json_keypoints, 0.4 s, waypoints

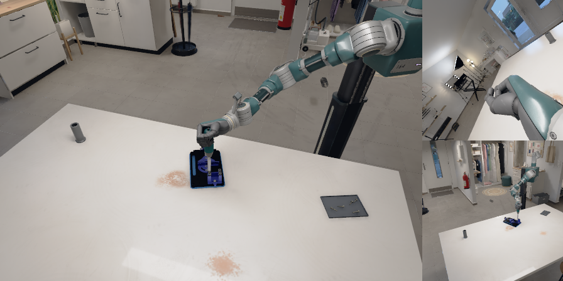R 220 -795 275, 91 -41 -10, -41 -91 0, 0, tips 35 65 102, 20 40 65, 6 37 68, -9 30 66, -21 29 65. Base. Camera 874 -910 886, -73 16 -66, 21 98 0
{"arm": {"points": [111.6, -745.9, 286.1, 224.6, -786.0, 274.7, 216.3, -804.2, 274.6], "thumb": [34.6, 64.7, 102.4], "index": [20.3, 39.9, 65.3], "middle": [5.5, 37.0, 68.1], "ring": [-8.9, 30.2, 66.2], "little": [-20.9, 28.6, 65.3]}, "base": [0.0, 0.0, 0.000]}

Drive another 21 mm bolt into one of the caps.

{"arm": {"points": [112.1, -744.7, 289.9, 225.0, -784.7, 277.9, 216.8, -802.9, 277.8], "thumb": [34.2, 66.0, 101.1], "index": [20.3, 45.7, 58.4], "middle": [4.5, 42.0, 55.2], "ring": [-10.3, 40.2, 51.2], "little": [-22.8, 40.6, 48.2]}, "base": [-0.1, -0.1, -0.001]}
